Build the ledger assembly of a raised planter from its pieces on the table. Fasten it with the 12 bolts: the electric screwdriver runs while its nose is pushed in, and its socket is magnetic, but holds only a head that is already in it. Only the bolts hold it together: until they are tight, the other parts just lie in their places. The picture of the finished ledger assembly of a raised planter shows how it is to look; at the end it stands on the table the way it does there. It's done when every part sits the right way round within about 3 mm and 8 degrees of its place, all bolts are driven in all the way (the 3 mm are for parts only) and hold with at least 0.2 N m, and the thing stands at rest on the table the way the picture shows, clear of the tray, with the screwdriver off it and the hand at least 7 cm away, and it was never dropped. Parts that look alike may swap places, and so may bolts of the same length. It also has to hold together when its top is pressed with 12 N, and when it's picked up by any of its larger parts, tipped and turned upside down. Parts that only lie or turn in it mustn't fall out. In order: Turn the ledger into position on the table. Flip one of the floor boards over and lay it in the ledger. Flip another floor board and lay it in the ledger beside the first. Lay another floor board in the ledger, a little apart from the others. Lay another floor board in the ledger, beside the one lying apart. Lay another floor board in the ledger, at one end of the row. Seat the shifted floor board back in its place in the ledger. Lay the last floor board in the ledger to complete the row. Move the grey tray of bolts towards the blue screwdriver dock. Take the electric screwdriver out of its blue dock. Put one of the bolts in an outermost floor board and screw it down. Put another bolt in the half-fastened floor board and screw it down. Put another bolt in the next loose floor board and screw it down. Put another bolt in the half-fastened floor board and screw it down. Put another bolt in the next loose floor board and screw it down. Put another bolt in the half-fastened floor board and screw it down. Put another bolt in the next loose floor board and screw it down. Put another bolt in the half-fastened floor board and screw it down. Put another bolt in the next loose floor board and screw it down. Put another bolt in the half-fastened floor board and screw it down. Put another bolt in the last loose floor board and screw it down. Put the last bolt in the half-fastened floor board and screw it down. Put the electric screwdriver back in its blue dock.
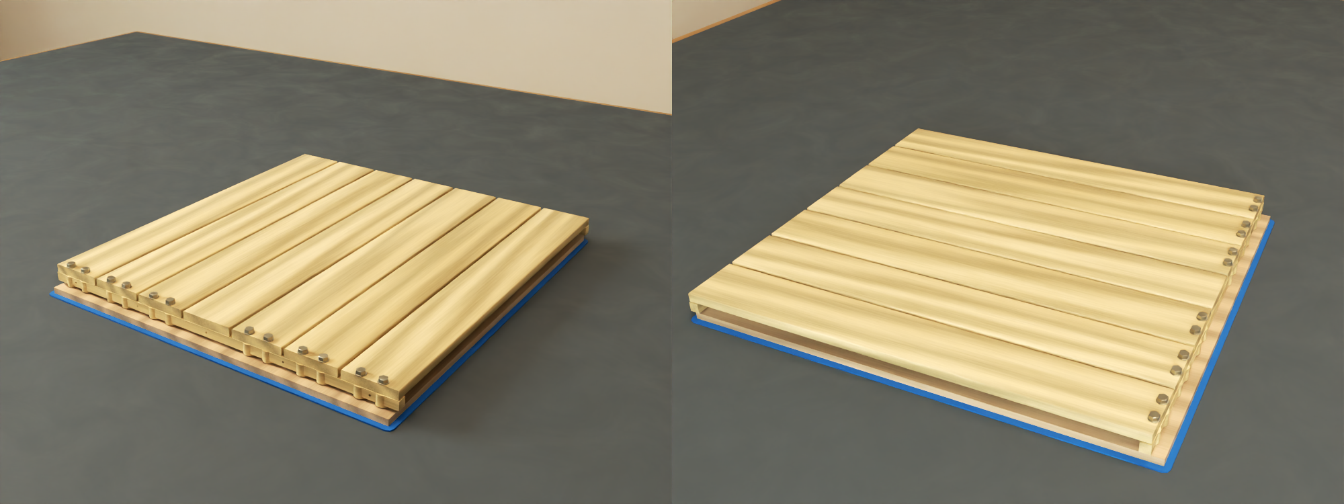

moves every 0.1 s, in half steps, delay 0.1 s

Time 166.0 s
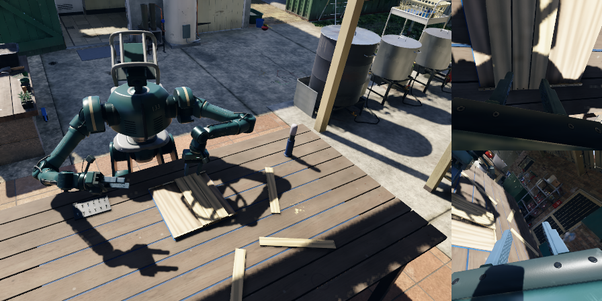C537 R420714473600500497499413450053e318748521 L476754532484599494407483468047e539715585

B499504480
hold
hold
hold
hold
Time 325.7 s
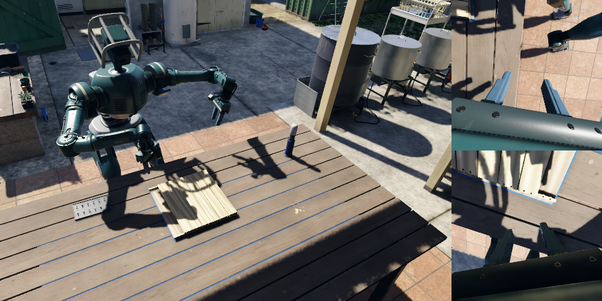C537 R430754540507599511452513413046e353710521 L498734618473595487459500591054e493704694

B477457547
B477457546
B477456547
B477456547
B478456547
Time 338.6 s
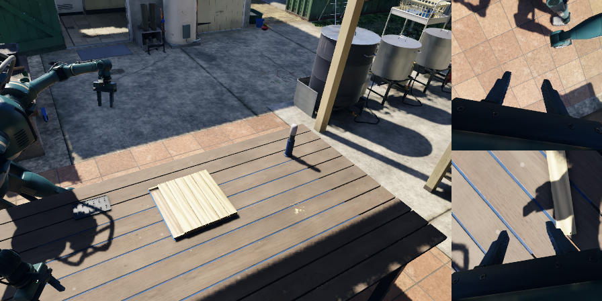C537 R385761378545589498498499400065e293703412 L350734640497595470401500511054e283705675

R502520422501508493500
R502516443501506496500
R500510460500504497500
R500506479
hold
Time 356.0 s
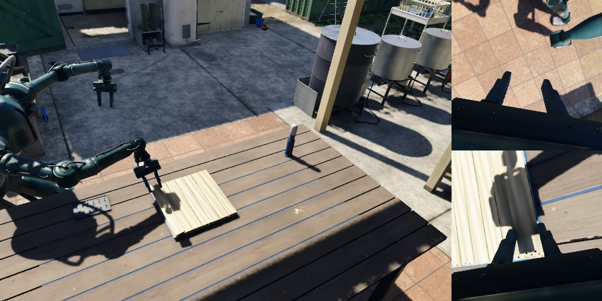C537 R439764516538585464415517451039e362717485 L350734640497595470401500511054e283705675

R492516509
R493514508498500499500
R496508505
hold
hold
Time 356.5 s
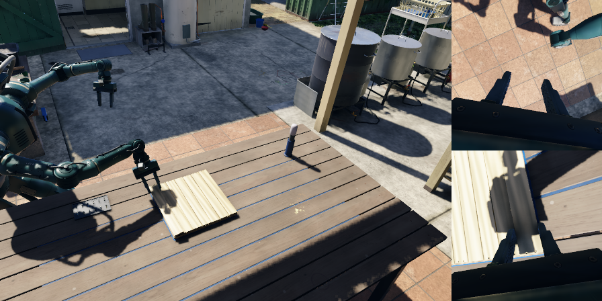C537 R437767518538585463415517451039e362719485 L350734640497595470401500511054e283705675

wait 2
R500500500
R500504500
R500506503
R500508503
R500508500
R500508497
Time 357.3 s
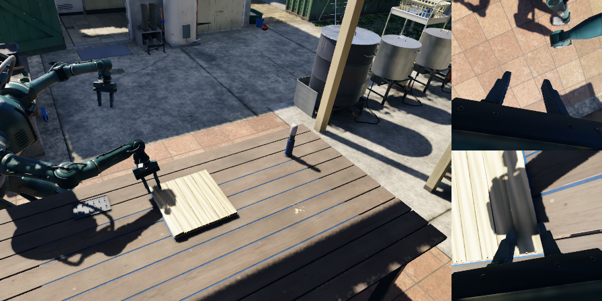C537 R437768518538585464415517451039e362720486 L350734640497595470401500511054e283705675

R500500500
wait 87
R501500498
R501500498500500500514
hold
R500500500500500500506
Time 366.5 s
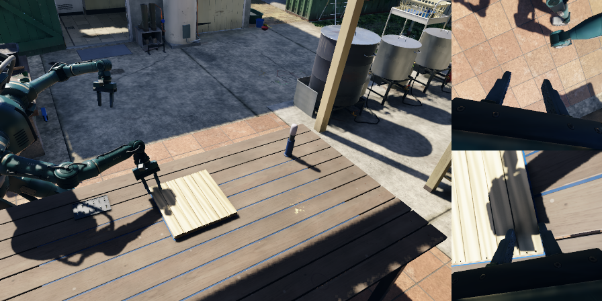C537 R437768518538585463415517451046e362720486 L350734640497595470401500511054e283705675

hold
hold
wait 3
R500498500
R500492500
R500482500
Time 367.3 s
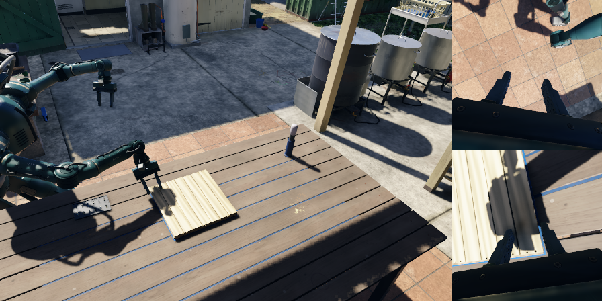C537 R437768518538585463415517451047e362720486 L350734640497595470401500511054e283705675

R500470500
R498456499
R498450499
R500446500
R500456500
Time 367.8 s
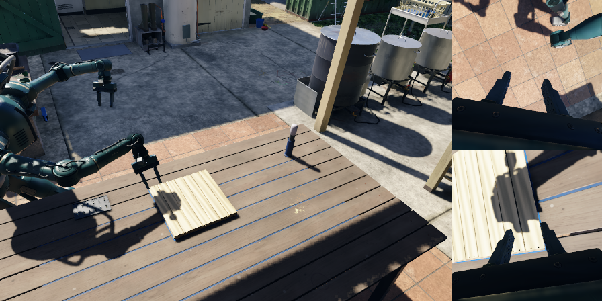C537 R437757518538585463415517451047e363715485 L350734640497595470401500511054e283705675

R500466500
R500482500
hold
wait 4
B501502499
B503504497
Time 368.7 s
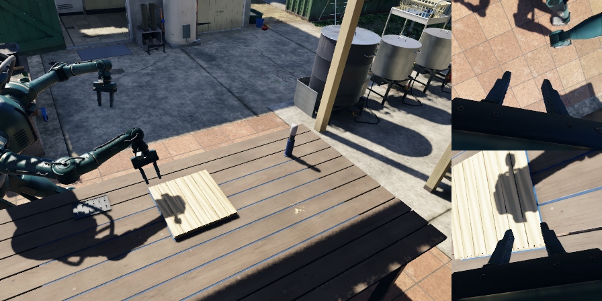C537 R437752518538585463415517451047e363713485 L350734640497595470401500511054e283705675

B505506496
B506508494
B508511493
B509513491
B511515490
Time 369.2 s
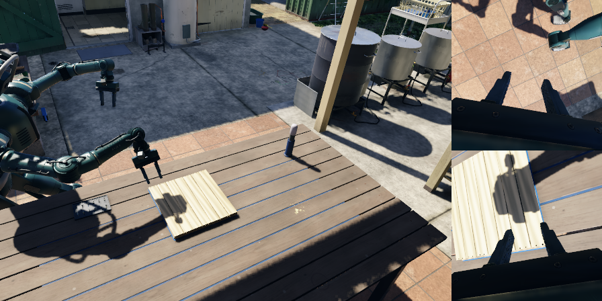C537 R438752519537585463414517452047e364713487 L354734643496595470401500513054e287705678

B513517488
B515520487
B516521485
B517523484
B519525483
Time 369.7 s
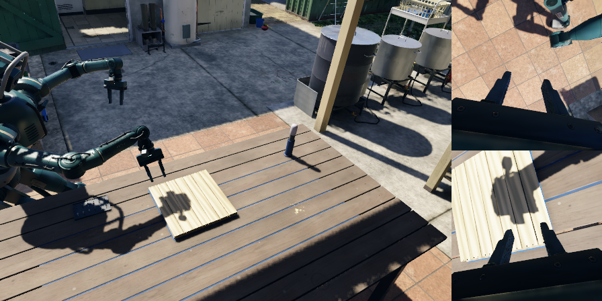C537 R442752522536585461411517457047e366713495 L364734650495595470402500518054e301705690

B520527482
B521529480
B522530479
B524532478
B526533477
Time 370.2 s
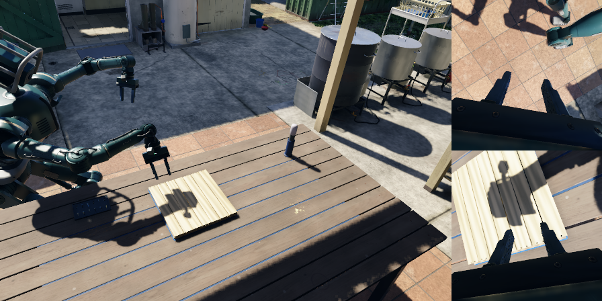C537 R447752525533585459409517462047e369713502 L377734658493595471403500524054e315705701

B527534476
B527535475
B528537474
B528538474
B529539474
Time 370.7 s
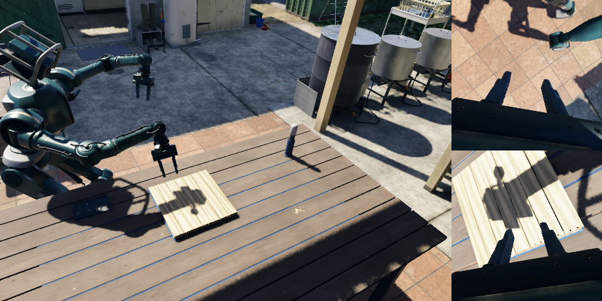C537 R455752529529585456406517471047e375713513 L397734668490595472405500533054e339705716

B530539473
B531540472
B531540472
B531541472
B532542471
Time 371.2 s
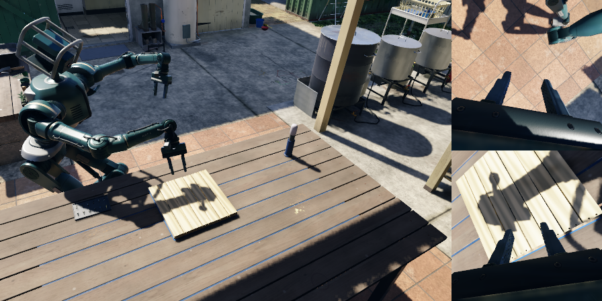C537 R465752534524585453403517481047e385713528 L422734678487595473410500543054e373705734

B532542471
B532541471
B532541471
B532541471
B531541472
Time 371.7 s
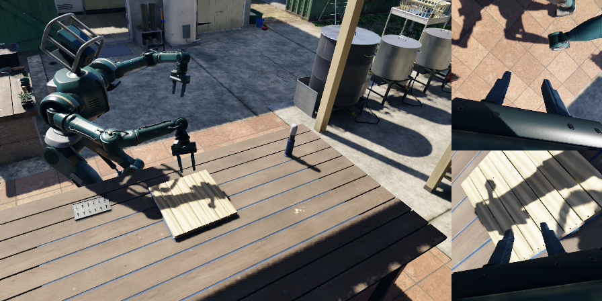C537 R475752537519585451402517491047e395713539 L448734685485595474415500552054e404705745

B531540472
B531540472
B530540472
B529538474
B528538474
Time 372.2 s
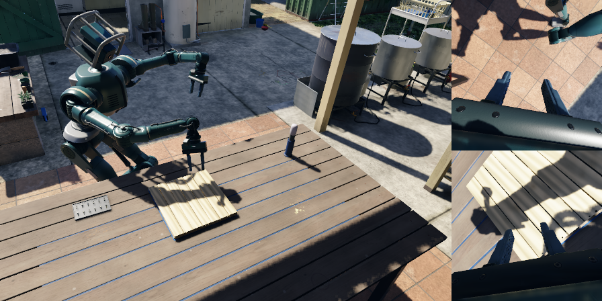C537 R485752539514585449401517501047e405713550 L473734689482595476420500560054e435705753

B528536475
B527535475
B526534476
B524533478
B523531479
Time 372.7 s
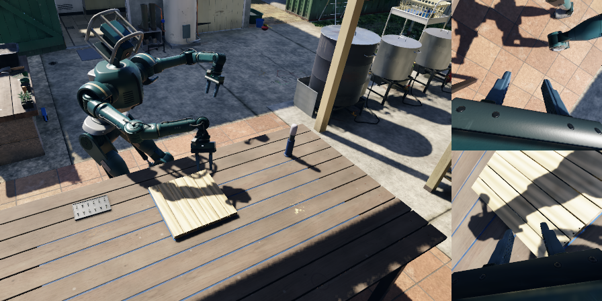C537 R494752540509585448402517510047e415713557 L495734690480595478426500567054e463705758

B523530479
B522528480
B520526482
B518525483
B517523484
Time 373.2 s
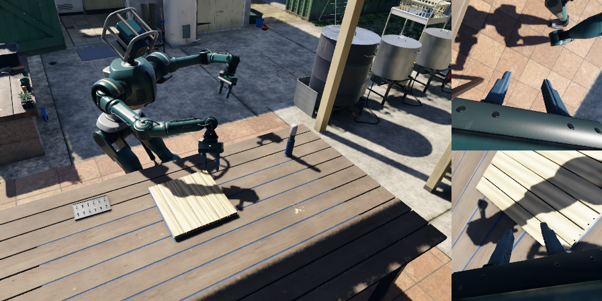C537 R500752540506585448403517517047e422713562 L511734690479595479431500572054e481705759

B515521486
B514518488
B512516489
B511514490
B509513491
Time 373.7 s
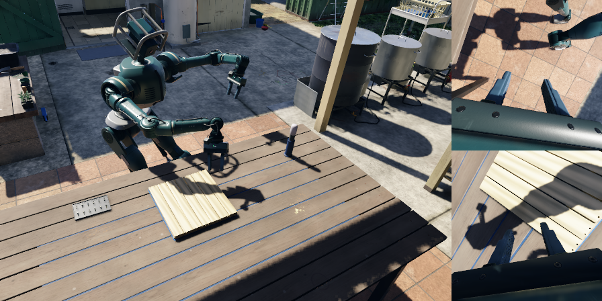C537 R505752540503585447404517522047e429713566 L525734689477595480435500576054e499705760

B507510493
B505508495
B504505496
B503503498
hold
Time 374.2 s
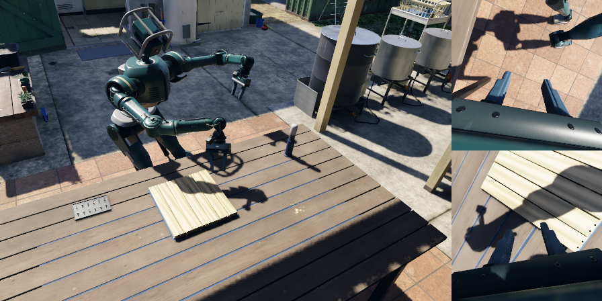C537 R507752540502585447404517524047e431713568 L529734689477595481436500577054e504705760

hold
hold
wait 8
R494500498
R485498495501502498500
R469496489504506498505
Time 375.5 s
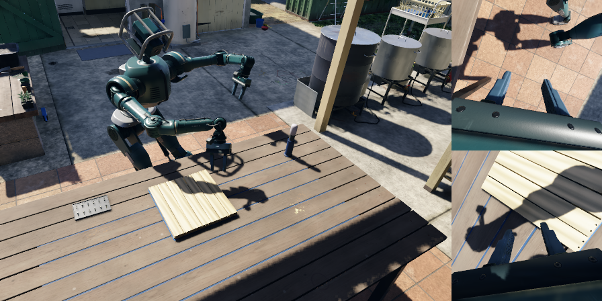C537 R507752540502585447404517524047e431713567 L530734688477595481436500577054e505705760

R451494484507508495500
R432492478508510494511
R416492472511512494500
R409492471511514494516
R406492468511516494500
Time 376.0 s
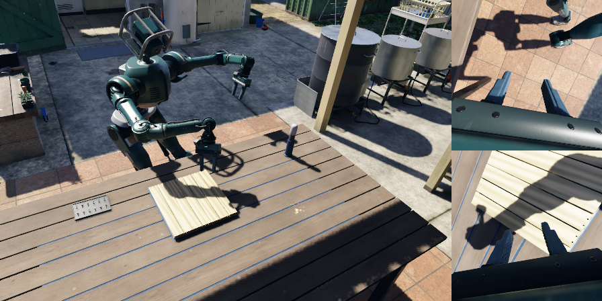C537 R491750534502588453408520533059e413715555 L530734688477595481436500577054e505705760

R406494468512516495506e412498464
R404496470512514495500
R404496470512514495506
R407500470512516495500
R407504470512516495505
